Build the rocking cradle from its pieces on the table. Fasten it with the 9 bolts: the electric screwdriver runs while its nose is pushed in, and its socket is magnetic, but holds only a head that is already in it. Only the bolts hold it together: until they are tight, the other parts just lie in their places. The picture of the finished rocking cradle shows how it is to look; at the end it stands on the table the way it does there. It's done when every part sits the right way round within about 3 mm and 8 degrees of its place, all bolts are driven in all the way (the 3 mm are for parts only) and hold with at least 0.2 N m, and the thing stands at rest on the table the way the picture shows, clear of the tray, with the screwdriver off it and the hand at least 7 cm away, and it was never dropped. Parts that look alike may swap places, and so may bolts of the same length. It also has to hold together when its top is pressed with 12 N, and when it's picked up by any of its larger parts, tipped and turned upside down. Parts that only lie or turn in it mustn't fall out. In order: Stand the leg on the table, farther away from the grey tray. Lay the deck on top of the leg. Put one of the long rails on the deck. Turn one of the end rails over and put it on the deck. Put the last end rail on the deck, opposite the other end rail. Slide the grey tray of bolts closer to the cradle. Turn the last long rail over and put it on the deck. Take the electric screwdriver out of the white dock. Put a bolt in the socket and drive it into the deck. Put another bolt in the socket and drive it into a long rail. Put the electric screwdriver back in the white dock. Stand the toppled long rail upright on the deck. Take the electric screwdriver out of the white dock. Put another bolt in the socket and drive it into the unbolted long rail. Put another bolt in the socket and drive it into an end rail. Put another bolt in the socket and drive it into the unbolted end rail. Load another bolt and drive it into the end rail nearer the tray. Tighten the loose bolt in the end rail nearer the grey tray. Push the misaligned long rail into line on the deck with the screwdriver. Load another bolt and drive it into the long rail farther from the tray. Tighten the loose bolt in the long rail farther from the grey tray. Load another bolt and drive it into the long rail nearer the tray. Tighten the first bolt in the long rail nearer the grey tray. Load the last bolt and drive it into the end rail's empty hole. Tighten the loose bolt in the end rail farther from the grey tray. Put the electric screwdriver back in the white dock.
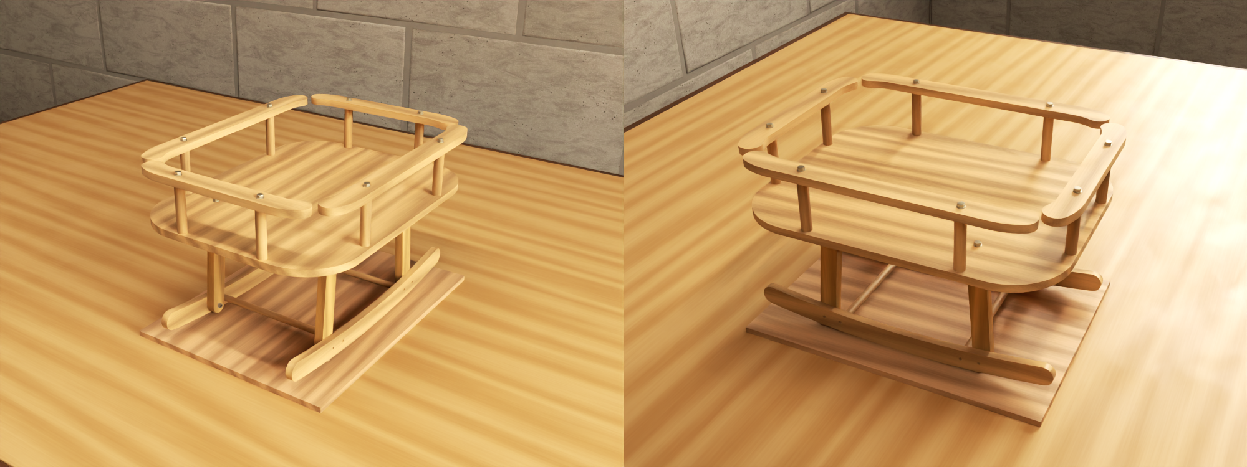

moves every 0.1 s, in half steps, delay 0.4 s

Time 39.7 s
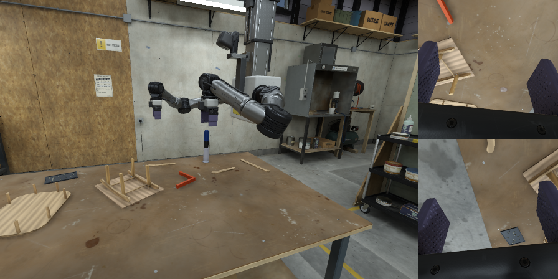C515 R415547563500600500534500406094e449532630 L497538471500600500534500406094e556527427

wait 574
B500503502
B500513510
B500527522
B500542534
B502552543
B504558547
B505559547
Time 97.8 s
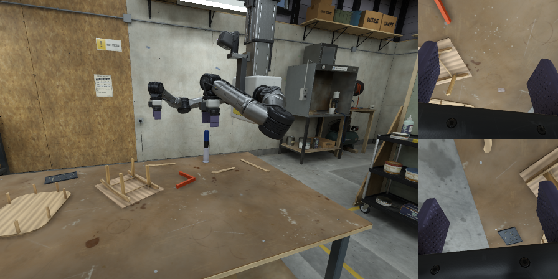C515 R416546558500600500536500407094e449532626 L499539467500600500536500407094e559527425

B507554544
B508545538
B507533528
B504518516
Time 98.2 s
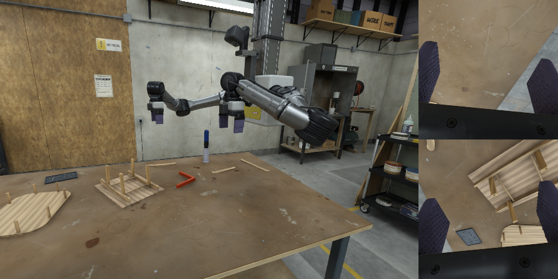C515 R425547521500600500546500411094e451532592 L518538441500600500546500411094e583527405

hold
hold
hold
hold
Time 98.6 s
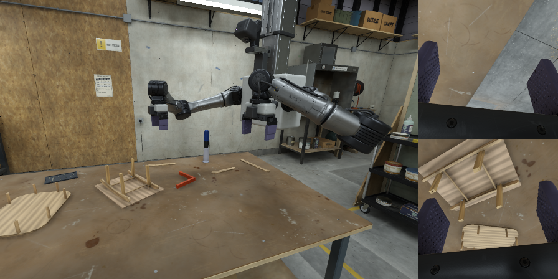C515 R438547482500600499556500417094e454532558 L540538413500600500556500417094e607527388

hold
hold
hold
hold
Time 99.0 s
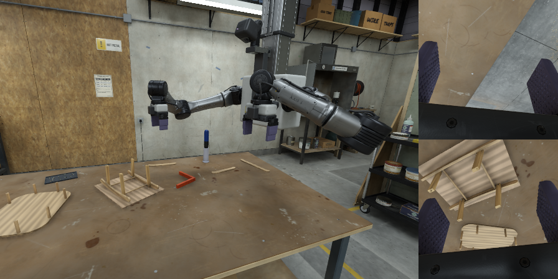C515 R438546483500600500556500417094e454532556 L540538415500600500556500417094e609527387

hold
hold
hold
hold
